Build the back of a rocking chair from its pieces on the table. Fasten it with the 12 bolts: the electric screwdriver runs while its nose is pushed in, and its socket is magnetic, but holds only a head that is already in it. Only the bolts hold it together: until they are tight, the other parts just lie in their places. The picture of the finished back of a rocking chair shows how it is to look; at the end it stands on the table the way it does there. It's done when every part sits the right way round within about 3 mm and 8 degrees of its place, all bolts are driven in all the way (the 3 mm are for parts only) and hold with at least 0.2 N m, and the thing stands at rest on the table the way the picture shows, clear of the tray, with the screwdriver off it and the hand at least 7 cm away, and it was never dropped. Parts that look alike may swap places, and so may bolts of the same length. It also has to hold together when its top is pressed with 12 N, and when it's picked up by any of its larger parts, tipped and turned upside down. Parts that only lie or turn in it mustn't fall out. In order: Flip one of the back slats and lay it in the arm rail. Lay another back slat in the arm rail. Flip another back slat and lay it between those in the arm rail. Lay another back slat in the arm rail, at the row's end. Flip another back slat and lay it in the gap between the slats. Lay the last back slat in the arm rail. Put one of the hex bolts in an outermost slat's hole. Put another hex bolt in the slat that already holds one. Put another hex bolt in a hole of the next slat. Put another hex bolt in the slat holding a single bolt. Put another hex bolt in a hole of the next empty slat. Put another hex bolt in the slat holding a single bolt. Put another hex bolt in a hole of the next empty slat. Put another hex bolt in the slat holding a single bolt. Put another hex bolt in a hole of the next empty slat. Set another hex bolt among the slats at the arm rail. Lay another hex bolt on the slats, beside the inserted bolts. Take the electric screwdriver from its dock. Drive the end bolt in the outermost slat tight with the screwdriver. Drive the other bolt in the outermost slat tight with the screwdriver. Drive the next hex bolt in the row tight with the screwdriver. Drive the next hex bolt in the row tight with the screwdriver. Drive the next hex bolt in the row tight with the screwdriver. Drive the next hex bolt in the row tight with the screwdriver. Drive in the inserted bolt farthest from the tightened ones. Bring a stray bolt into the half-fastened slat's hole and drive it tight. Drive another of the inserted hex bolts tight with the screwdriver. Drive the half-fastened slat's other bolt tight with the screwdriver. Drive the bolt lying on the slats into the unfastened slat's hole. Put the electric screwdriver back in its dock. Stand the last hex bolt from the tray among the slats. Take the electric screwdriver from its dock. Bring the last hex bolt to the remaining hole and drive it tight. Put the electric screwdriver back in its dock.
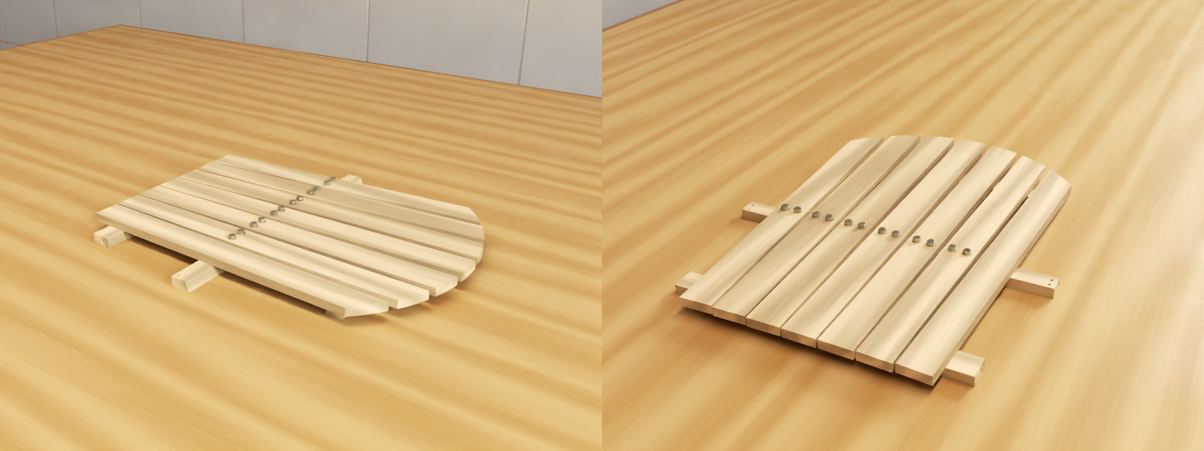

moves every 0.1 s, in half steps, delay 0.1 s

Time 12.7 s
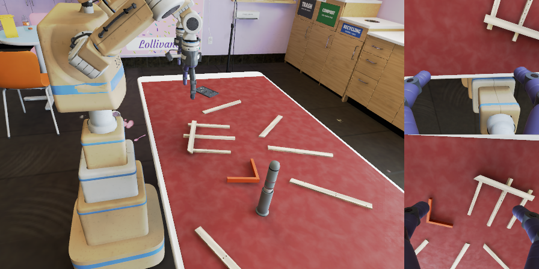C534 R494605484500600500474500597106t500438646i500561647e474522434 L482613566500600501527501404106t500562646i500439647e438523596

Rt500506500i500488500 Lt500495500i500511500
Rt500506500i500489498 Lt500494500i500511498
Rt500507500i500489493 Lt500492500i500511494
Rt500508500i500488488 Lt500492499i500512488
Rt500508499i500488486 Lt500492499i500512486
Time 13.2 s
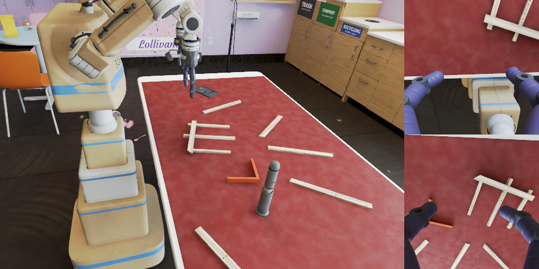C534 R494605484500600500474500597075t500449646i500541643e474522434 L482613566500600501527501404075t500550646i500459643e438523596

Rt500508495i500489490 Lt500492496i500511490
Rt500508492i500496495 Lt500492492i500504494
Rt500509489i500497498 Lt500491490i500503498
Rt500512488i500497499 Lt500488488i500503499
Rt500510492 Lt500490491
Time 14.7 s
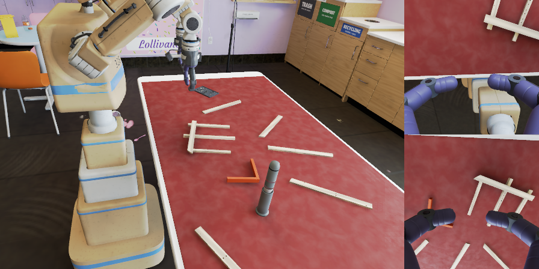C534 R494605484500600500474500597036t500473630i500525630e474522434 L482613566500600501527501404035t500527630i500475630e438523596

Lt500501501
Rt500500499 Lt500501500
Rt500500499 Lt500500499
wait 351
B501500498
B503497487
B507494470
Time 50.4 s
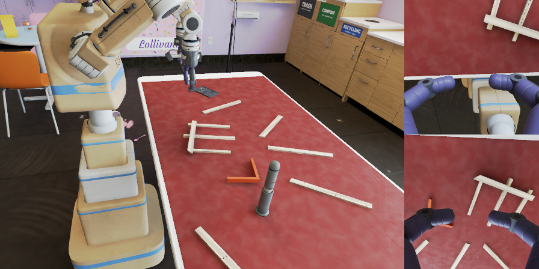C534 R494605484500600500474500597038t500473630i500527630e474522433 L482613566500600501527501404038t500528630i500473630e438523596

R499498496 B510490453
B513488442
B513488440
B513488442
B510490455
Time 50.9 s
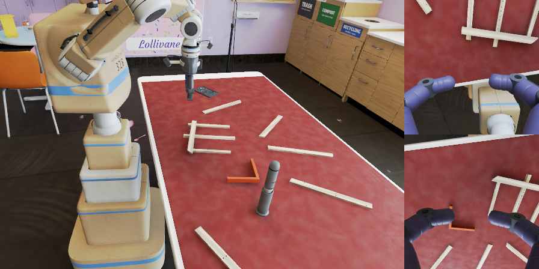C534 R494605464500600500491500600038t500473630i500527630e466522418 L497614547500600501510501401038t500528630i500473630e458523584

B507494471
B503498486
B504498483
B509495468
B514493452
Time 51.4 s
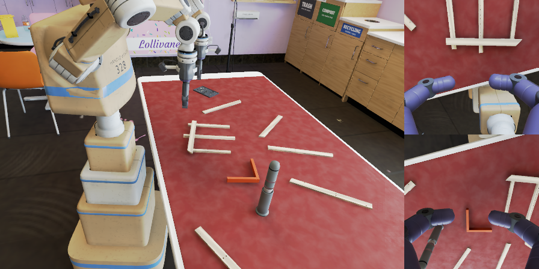C534 R492604452500600500501500600038t500473630i500527630e459522409 L503613534500600500499500400038t500528630i500473630e469523575

B516492442
B517491438
L494496500 B516492445
B512494458
B507496475
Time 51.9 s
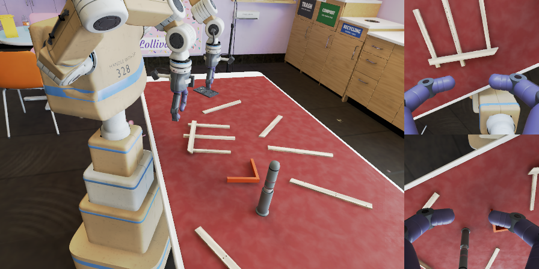C534 R488605430500600500521500598038t500473630i500527630e447522395 L515614508500600501480501402038t500528630i500473630e490523556

hold
hold
hold
hold
hold
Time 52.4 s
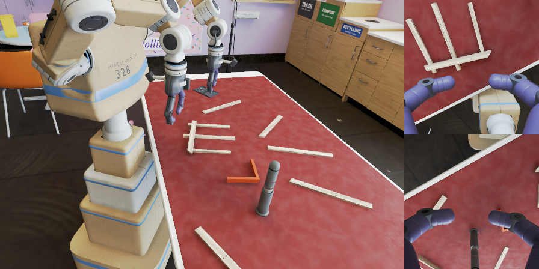C534 R486604426500600500526500597038t500473630i500527630e444522392 L517613503500600500475500403038t500528630i500473630e493523551

hold
hold
hold
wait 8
L499500506
L502506517500496500500
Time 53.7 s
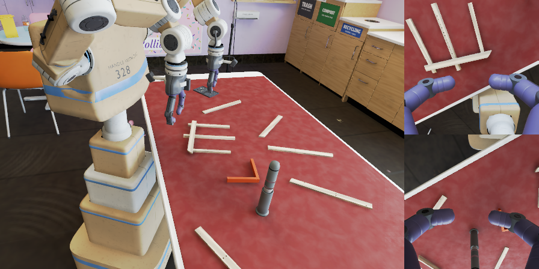C534 R486605426500600500525500597038t500473630i500527630e444522392 L517613503500600500475501403038t500528630i500473630e493523551

L508516535500492500500
L512528557500486500500
L516538576500482500500
L520546592500480500500e531536574
L521550598500478500500e533548583
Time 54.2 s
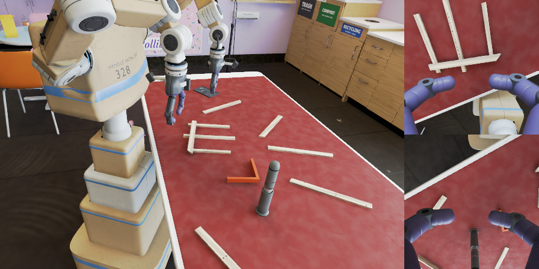C534 R486605426500600500525500597038t500473630i500527630e444522392 L519618512500600501483501402038t500528630i500473630e497526560

L522552600500476500500e528556585
L524552599500476498500e520562583
L526554600500478498500
L525552595500478498500e505558569
L527554598502476499500
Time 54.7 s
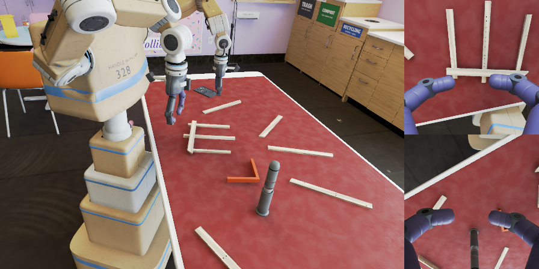C534 R486605426500600500525500597038t500473630i500527630e444522392 L527634540500600500505500400038t500528630i500473630e503540583

L525552595502476500500e495554559
L527552598500476500500
L527552596500476498500e489550551
L525550595500476498500
L523550595500478498500e486550538
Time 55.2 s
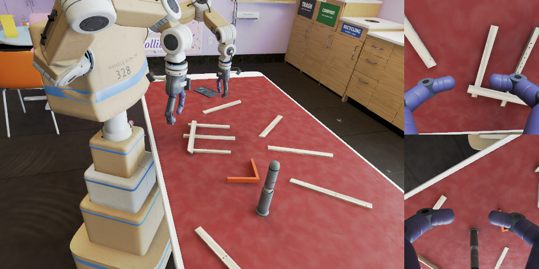C534 R486604427500600500525500597038t500473630i500527630e444522392 L534649566499600500527500404038t500528630i500473630e501554600

L523552597500478498500
L525554597502476499500e490550524
Re506496501 L526550593502476499500
L524550591500476498500e502544500
L524542583501480496500
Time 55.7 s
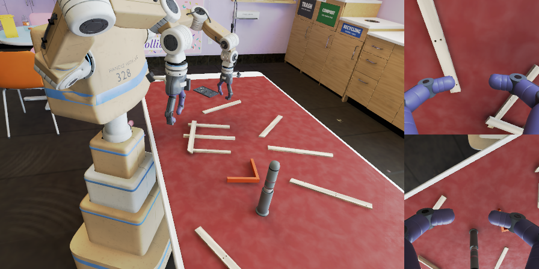C534 R486605427500600500525500597038t500473630i500527630e443523393 L541664592499600501547501412038t500528630i500473630e498566608

L515540570502484499500
L513526547500488498500
L508514527501492496500e504526493
hold
hold
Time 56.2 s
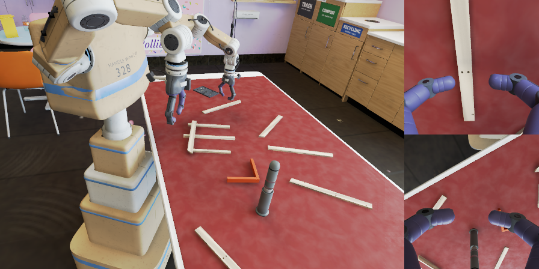C534 R486605427500600500525500597038t500473630i500527630e444521392 L546673608500600500559501419038t500528630i500473630e499574606

L499496498
L499498498500500500500
hold
hold
hold
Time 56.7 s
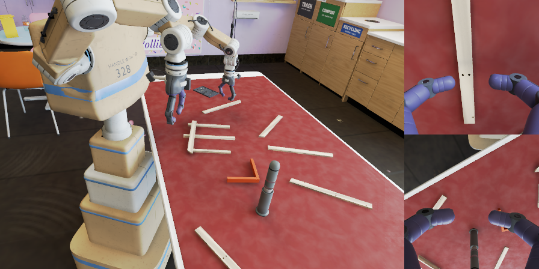C534 R486605427500600500525500597038t500473630i500527630e444521392 L546673608500600501559501419038t500528630i500473630e499575606

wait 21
L494504500
L489516501
L485532502
L483546504499500498500
L484550504
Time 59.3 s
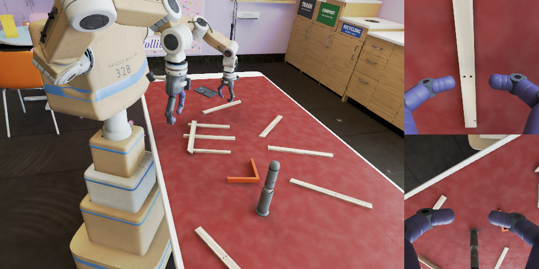C534 R486604427500600500525500597038t500473630i500527630e444521392 L545678609500600501559501419038t500528630i500473630e498577606

L489542503
L492530500
L494518499
L496506499
hold
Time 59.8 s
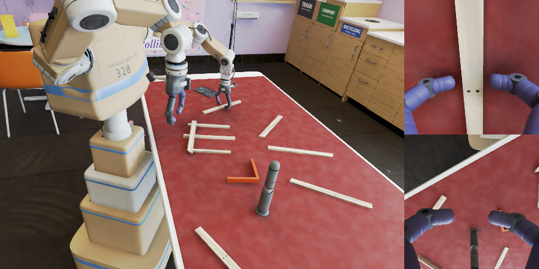C534 R486605427500600500525500597038t500473630i500527630e444521392 L543688609501600500559500419038t500528630i500473630e498584604

L496496499
hold
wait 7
Lt500495500i500505500
hold
hold
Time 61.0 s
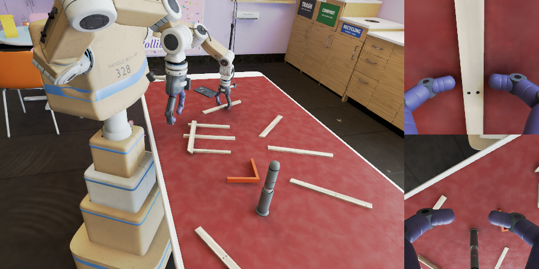C534 R486605427500600500525500597038t500473630i500527630e444521392 L543689609501600500559500419036t500527630i500474630e498585604

Lt500497500i500505500
Li500505500
Lt500498500
Lt500497500i500505500
Lt500497500i500505500
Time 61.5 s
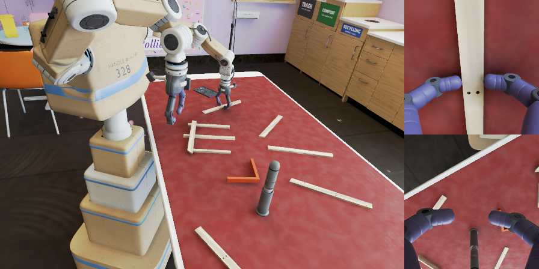C534 R486605427500600500525500597038t500473630i500527630e444521392 L543689609501600500559500419023t500521630i500482630e498585604

Lt500499500i500502500
Lt500499499i500504498
Lt500498498
Lt500496498i500506497
hold
Li500505498
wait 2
Lt500497499
hold
L496494499
L498492500
L499480498i500506498
L497464497t500496499i500507498
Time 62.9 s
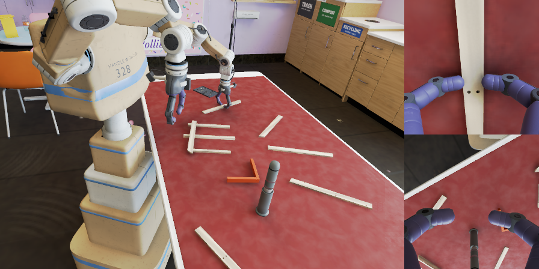C534 R486605427500600500525500597038t500473630i500527630e444521392 L543688610501600500559499419019t500520630i500484630e498584604

L497444497t500495498i500508497
L498432500t500494498i500509496
L499434498t500493497i500510495
L499446498
L496468499t500492496i500511494
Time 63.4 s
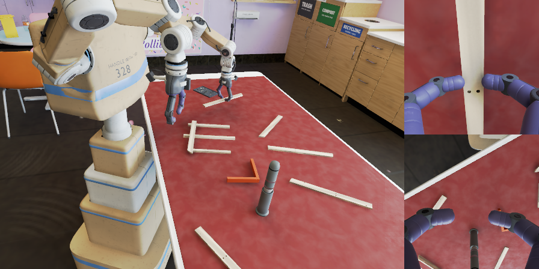C534 R486604427500600500525500597038t500473630i500527630e444521392 L543675609501600500559499419019t500519630i500484631e496575610

L496486499i500512494
Lt500491495i500513493
hold
hold
hold
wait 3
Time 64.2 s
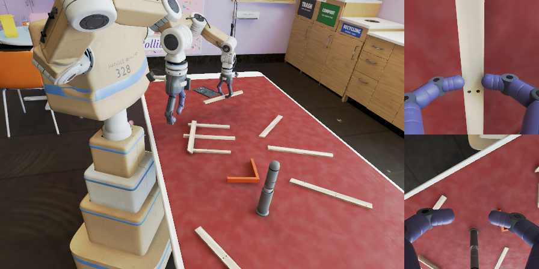C534 R486605427500600500525500597038t500473630i500527630e444521392 L543672609501600500559500419018t500519630i500484631e496573611

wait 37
R500504502504500499500 L496494491
R504512509510498501500 L493494480500502500500
R510526519518496501500 L489492462498506500500
R517538529529494499500 L485492445498508500500
R525550539537492499500 L483490428496510499500
R528558544544490499500 L482486415496510501500
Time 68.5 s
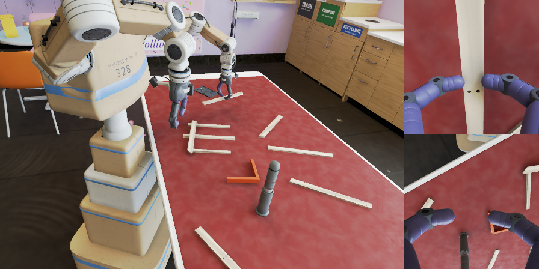C534 R489610431499599513523487597038t500473630i500527630e446527388 L542671602501600499556499417018t500519630i500484631e495572611

R529566549548490498500 L482486409494512500500
R530572553550492496500 L483488405494512500500
R532574553551492494500 L482490407494512499500
R532574553551492494500 L482490407494512499500
R530570553551492492500 L480490408494512500500
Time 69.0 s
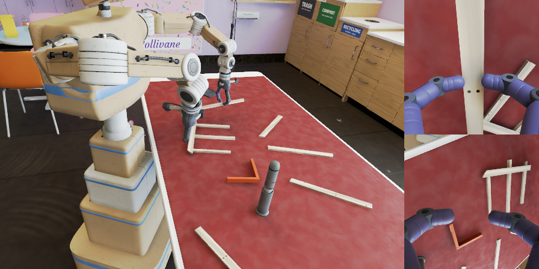C534 R497628446497585552514449585038t500472630i500527630e453550380 L538669578501600495547495412018t500519630i500484631e498572608

R529570555551494492500 L481490404496514501500
R530568553550496492500 L480492406496512499500e526498453
R532568553550496492500 L480490408494512499500
R530568551548496491500 L482488409494512499500
R527566550546498491500 L483488411494512499500
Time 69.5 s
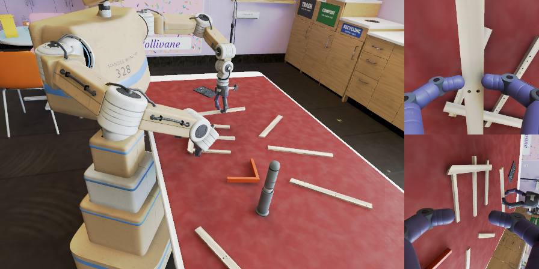C534 R506646461496554584507416554038t500472630i500527630e459578384 L533667554502600491537491407018t500519630i500484631e503572598

R523560547541498492500 L484488407494512499500
R517548537533500492500 L482490409494512499500
R512530528522500493500e504568575 L480490408494512499500
R504516517514502495500 L481490411494512499500
R499506510507502498500 L480490408494512499500e514498429
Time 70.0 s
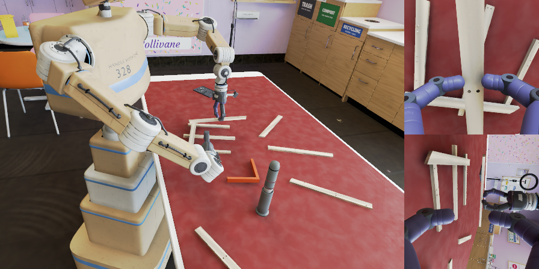C534 R513659472496525597500403525038t500472630i500527630e462603405 L529665530502599486526486404018t500519630i500484631e508573584

L480490406494512499500
L480492408495512497500
L478492408495512497500
L478490408495512497500
L480490408495512497500
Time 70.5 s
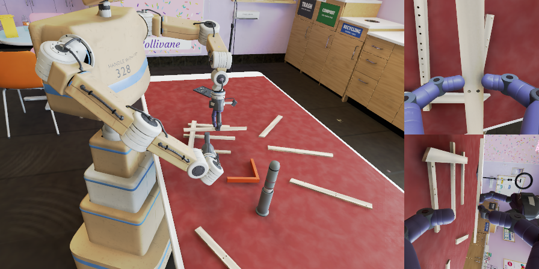C534 R513661473497522597499403522038t500472630i500527630e461605408 L525663505501598481515481403018t500519630i500484631e511573566

L482492415495512497500
L485492428495510497500
L487492447496508499500
L490492466498504500500
L494494482
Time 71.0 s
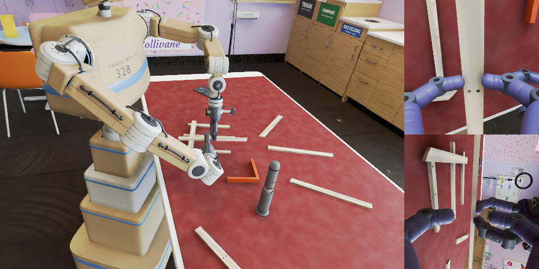C534 R513660473497522597499402522038t500472630i500527630e461605408 L521662484501597478505478403018t500519630i500484631e509573549

hold
hold
hold
L498498501i500513494
hold
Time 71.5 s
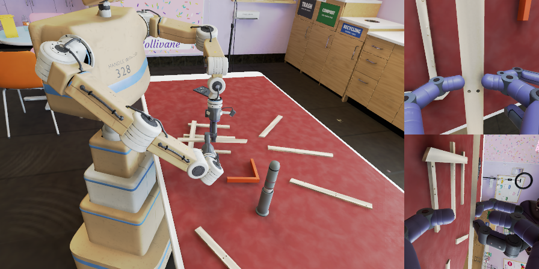C534 R513660473497522597499403522038t500472630i500527630e461605408 L520662482501597477505477403018t500519630i500484631e508573547

hold
Li500513493
hold
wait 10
R496496509
R494500523
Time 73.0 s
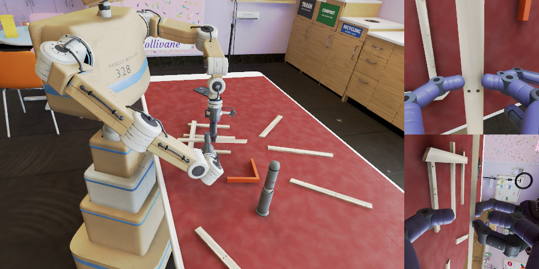C534 R513660473497522597499403522038t500472630i500527630e461605408 L520662482501597477505477403018t500519630i500484631e508573547

R494502533t500501500i500498500
R492502533t500506498i500492497
R493500527500500500500t500510497i500486494
R496500524t500514494i500479490
R498500518t500514494i500480490
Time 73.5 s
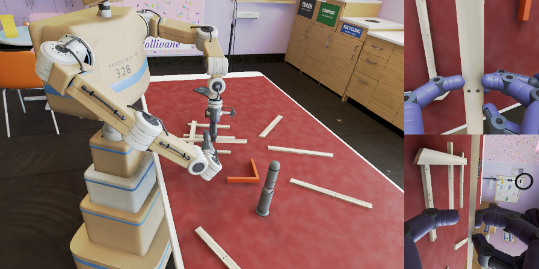C534 R513662480496522597499402522021t500480628i500518627e462606411 L520662482501597477505477403018t500519630i500484631e508573547

R496498509t500510497i500487495
Rt500492506i500514509
Rt500489506i500517510
Rt500487506i500520509
Rt500496501i500507502
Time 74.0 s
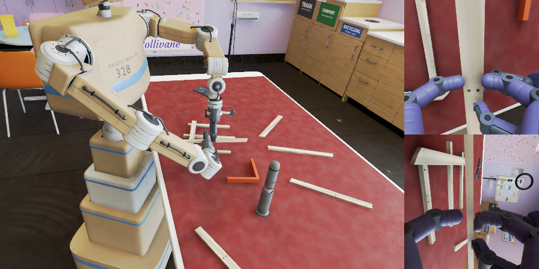C534 R513662482496522597499402522024t500479630i500520631e462607413 L520662482501597477505477403018t500519631i500484631e508573547

Rt500501500i500499499
hold
Ri500497499
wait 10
Li500514492
Ri500499500
Rt500504500i500495500
hold
